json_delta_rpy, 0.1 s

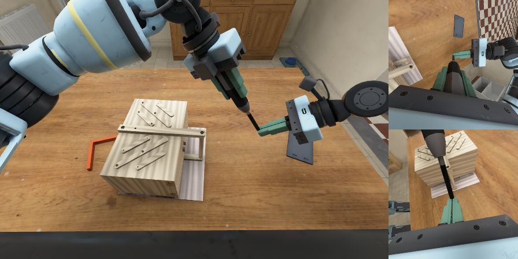R 454 -195 220, 14 74 -66, 98 -21 -2, 1. L 474 -95 339, -13 -59 -80, -49 -66 57, 29. Base. Camera 175 -1 577, 62 0 -78, -1 -100 0

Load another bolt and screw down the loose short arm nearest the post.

{"right": {"grip": 0.16}, "left": {"grip": 0.00}}
